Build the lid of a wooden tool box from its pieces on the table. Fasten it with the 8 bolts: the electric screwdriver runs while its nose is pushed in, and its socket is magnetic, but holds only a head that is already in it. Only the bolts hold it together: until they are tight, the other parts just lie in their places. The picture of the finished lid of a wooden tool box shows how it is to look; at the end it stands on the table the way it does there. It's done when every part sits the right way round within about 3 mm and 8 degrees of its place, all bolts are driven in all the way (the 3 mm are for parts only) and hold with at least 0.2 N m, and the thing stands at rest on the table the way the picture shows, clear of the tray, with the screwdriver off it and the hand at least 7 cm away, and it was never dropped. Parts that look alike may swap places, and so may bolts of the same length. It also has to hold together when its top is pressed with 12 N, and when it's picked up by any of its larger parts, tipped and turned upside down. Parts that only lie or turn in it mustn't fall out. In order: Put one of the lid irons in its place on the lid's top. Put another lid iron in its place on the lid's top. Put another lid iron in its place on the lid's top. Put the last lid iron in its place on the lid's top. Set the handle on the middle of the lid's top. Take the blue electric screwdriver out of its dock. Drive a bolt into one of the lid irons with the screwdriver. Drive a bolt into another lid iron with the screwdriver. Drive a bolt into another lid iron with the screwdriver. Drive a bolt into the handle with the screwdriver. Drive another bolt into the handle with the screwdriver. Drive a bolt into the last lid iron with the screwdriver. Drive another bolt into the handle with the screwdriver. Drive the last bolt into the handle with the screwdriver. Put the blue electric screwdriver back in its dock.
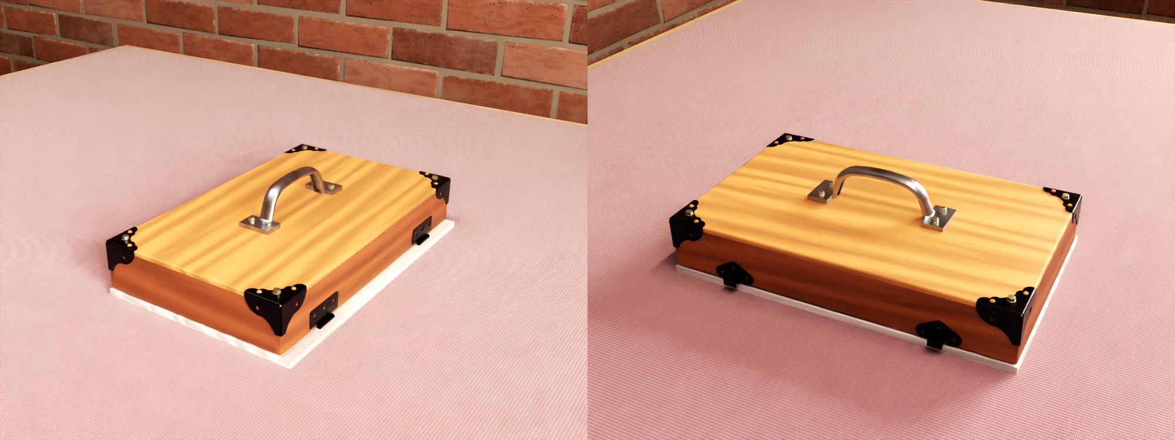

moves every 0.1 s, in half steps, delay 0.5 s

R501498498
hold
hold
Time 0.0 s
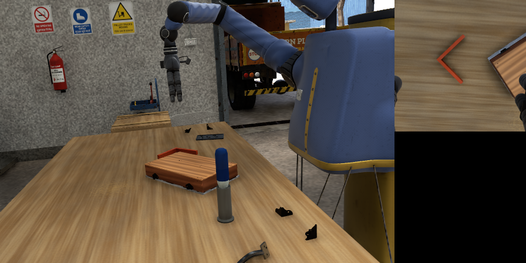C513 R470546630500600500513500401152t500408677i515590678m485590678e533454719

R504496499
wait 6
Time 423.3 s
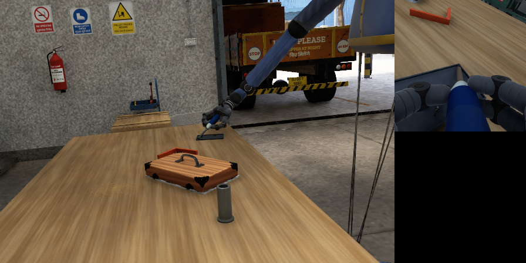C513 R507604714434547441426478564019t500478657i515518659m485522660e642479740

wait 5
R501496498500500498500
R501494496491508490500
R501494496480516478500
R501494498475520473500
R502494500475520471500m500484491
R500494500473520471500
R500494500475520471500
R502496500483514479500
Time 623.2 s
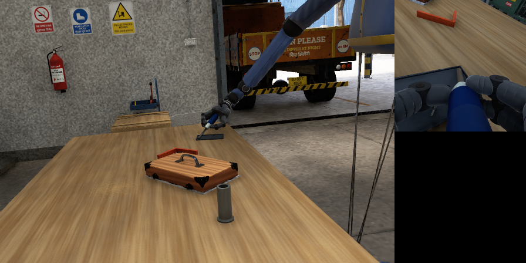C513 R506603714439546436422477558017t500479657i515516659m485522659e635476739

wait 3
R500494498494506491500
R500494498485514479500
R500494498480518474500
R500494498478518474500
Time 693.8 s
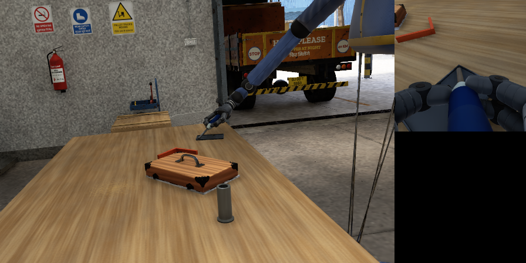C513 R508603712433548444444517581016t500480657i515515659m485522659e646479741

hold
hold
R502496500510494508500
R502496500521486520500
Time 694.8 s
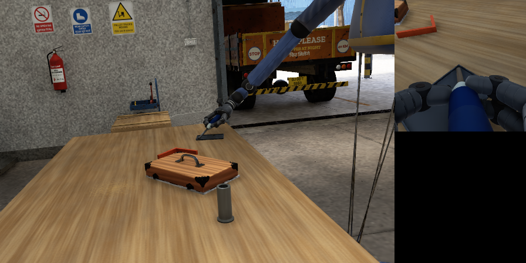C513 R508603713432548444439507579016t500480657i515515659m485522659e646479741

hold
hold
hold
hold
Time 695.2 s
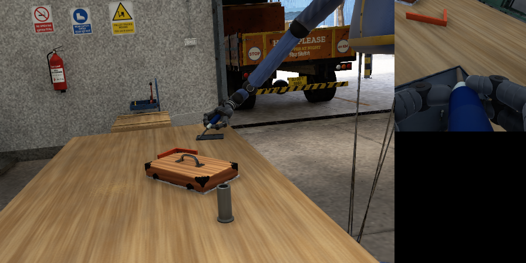C513 R508603713432546443429476566016t500480657i515515659m485522659e644479740

R501496498
hold
Rt500512494
hold
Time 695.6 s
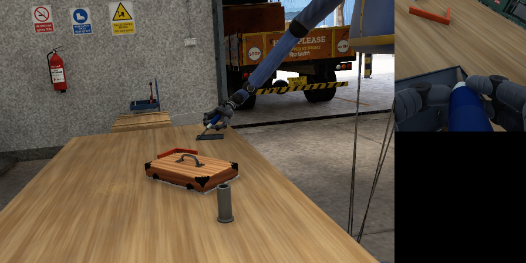C513 R508603713431546443428472564016t500480657i515515659m485522659e643478740

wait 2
R501496498505496503500
R501496498516488515500
R502498500526482525500
R502498500531480528500
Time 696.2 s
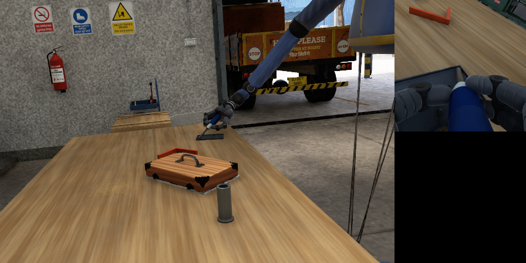C513 R508603713431546444429472564016t500480657i515515659m485522659e643478740

R500496498531480528500
R500496498531478528500
R500496498526482525500
R501496498515490513500
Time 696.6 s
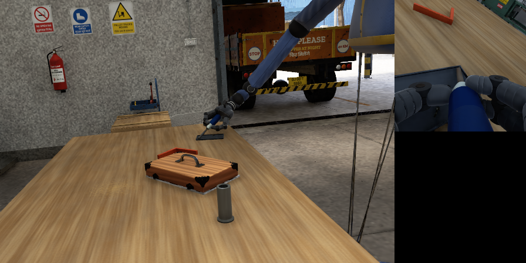C513 R508604713431545443427462557016t500480657i515515659m485522659e643478740

hold
R501494498502500500500
hold
hold
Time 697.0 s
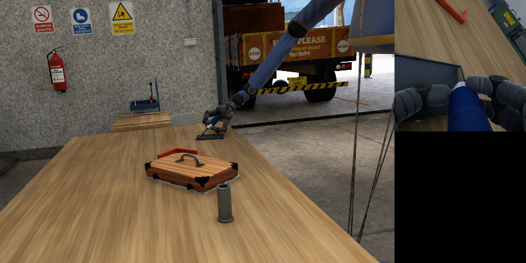C513 R508604713431543442431436534016t500480657i515515659m485522659e641479740

hold
hold
hold
hold
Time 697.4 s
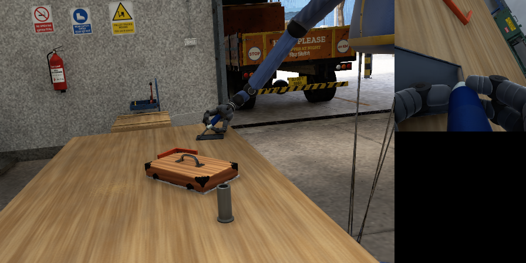C513 R508604713431543442432433530016t500480657i515515659m485522659e641478740

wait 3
R500496498495504495500
R500494498484512483500e495508497
R501494496474520475500
R501494496471522472500
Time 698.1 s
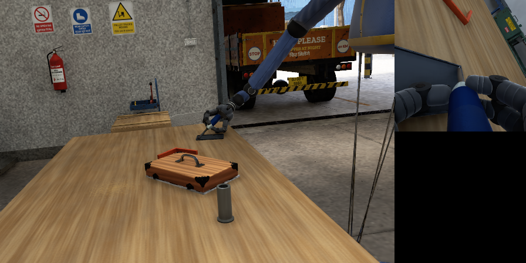C513 R508604713431543442432433530016t500480657i515515659m485522659e641478740

R501496498471522472500
R500494498471520472500
R500494498476516477500
R500494498489510488500
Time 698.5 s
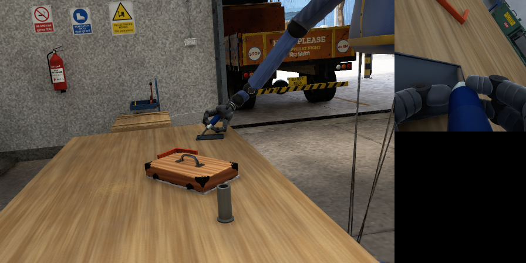C513 R508604713431544442429441539016t500480657i515515659m485522659e641478740

Re489504498
hold
hold
hold
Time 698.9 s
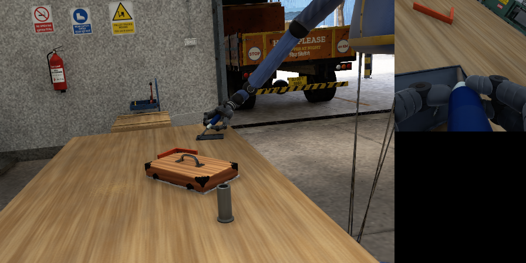C513 R508604713432545443428467561016t500480657i515515659m485522659e643479740

hold
hold
hold
hold
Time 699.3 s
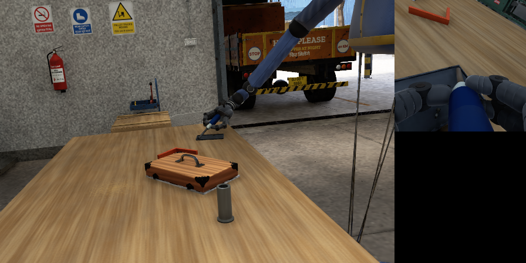C513 R508603713431546443429471564016t500480657i515515659m485522659e643478740

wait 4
R501494498492506492500
R501494498479514480500
R500494498473520473500
R500494498471522472500
R499494496471522472500
R501496498471520472500
R500494498479514480500
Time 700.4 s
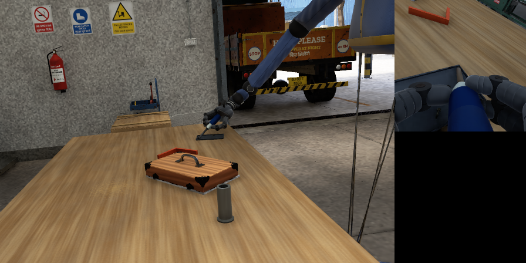C513 R508603713431546443429475566016t500480657i515515659m485522659e643478740

R500494498492506492500
hold
Rm500482490
hold
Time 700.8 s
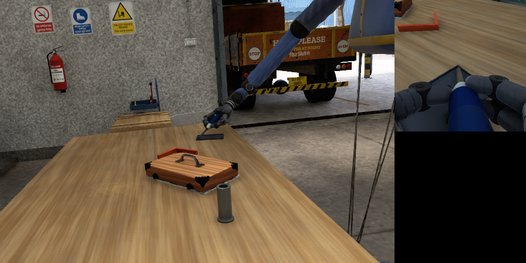C513 R507603713432548444438504578016t500480657i515515659m485522659e645479740

hold
hold
hold
hold
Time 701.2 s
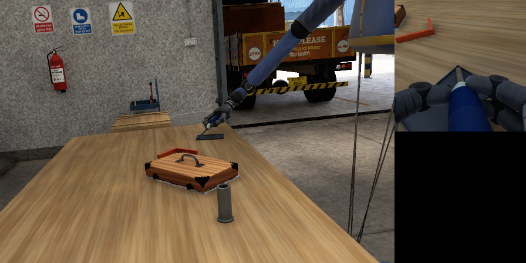C513 R507603713433548444444517581016t500480657i515515659m485522659e646480740

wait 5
R504494499
R504492501
R507490503
R510488506
R517484510
R522482515
R525484519e508488506
R522488515
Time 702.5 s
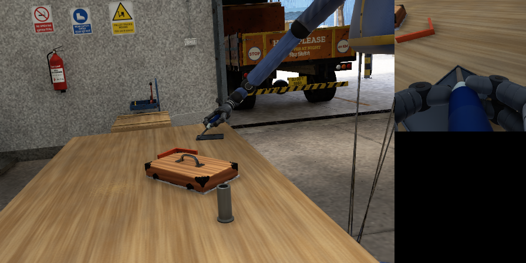C513 R508603713433548444444517581016t500480657i515515659m485522659e646480740

R515490511
R507492504
hold
hold
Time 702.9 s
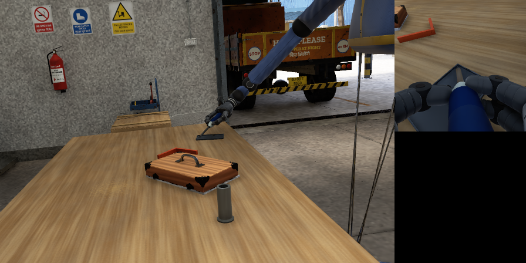C513 R511601716433548444444517581016t500480657i515515659m485522659e649477742

hold
hold
hold
hold
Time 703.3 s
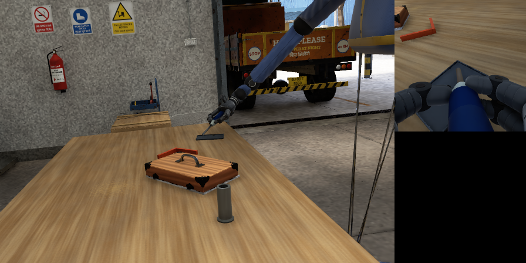C513 R514600719433548444444517581016t500480657i515515659m485522659e650475743

hold
hold
hold
hold
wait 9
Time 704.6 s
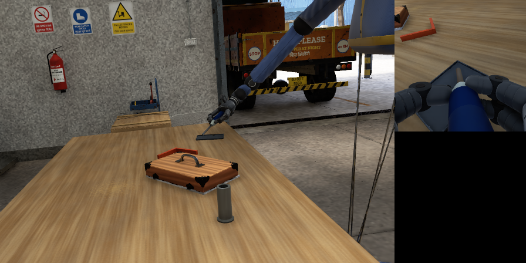C513 R514600719433548444444517581016t500480657i515515659m485522659e650475743

hold
hold
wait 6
R502490491
R502484483502500500500
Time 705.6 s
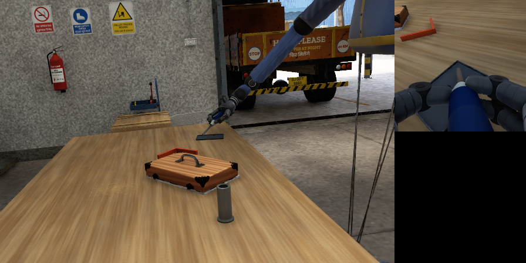C513 R514600719433548444444517581016t500480657i515515659m485522659e650475743

R501474469506498499500
R500464455510496500500
R496458437515494501500
R495456425518490500500
R493456415522488499500e490468509
R494458413527486500500
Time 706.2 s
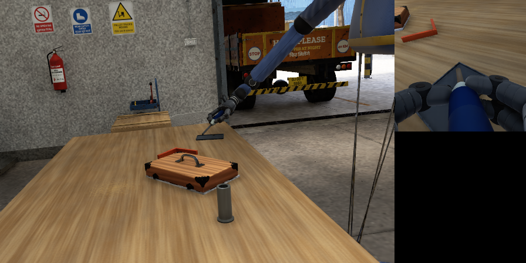C513 R514598716433549444444517581016t500480657i515515659m485522659e651474743

R494460413527486500500
R494462413526484498500
R491466410526482498500e467488497
R491466408526482498500
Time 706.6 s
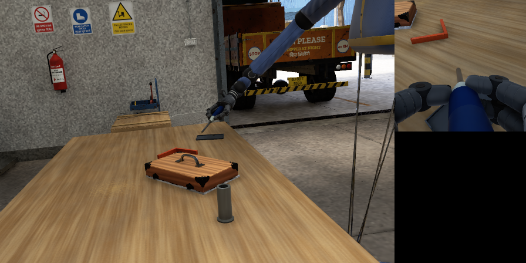C513 R513590703436555446440507579016t500480657i515515659m485522659e653468746

R491468408526484498500
R490470406524482498500e450498489
R490470406524482497500
R491474408524482497500
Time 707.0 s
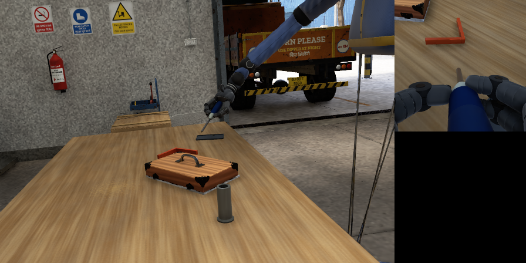C513 R511583684441565452432492572016t500480657i515515659m485522659e650463747

R493476407524480497500e430502479
R491476408523480495500
R491476408523480495500
R490478404523480495500e411502463
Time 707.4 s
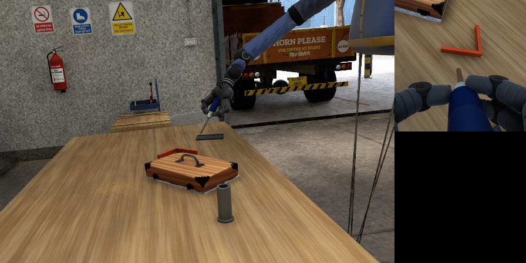C513 R509578665447573458423480560016t500480657i515515659m485522659e642462745

R488478402523480495500
R488478402521480495500i500497499e396496450
R490482402521478493500
R488484404521478493500
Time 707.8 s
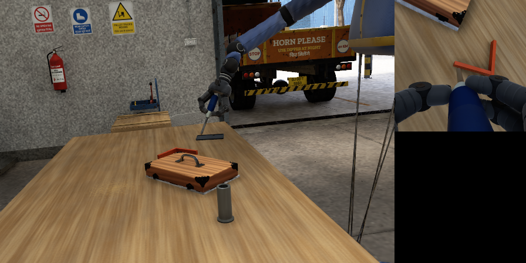C513 R507574646455582464415472545016t500480657i515515659m485522659e627462741

R486484405521478493500e393490426
R490486404521478491500
R490486404521478491500e393484412
R490490404519478492500
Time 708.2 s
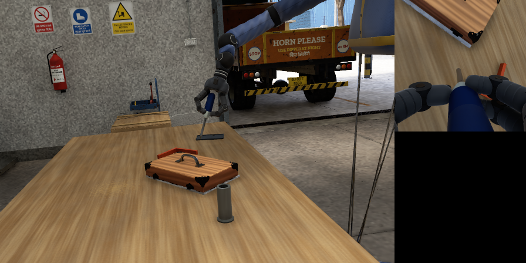C513 R505571626462588471409469526016t500480657i515515659m485522659e607462732

R490490402518478490500e401484400
R490492404518478490500
R488492404518476490500e413484391
R490492404516476490500
